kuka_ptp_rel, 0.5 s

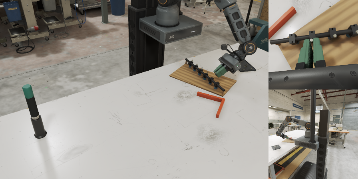R joints -11 67 74 -52 74 -40, 563 -42 65, -14 -79 -59, -99 15 4, 6. Torso joints 525. Base. Camera 1317 -970 732, -71 41 -57, 50 86 -1

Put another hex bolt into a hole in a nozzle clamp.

PTP_REL {A1 1.07, A2 0.99, A3 -0.27, A4 -0.26, A5 -0.63, A6 -1.02}
GRIP(0.0)
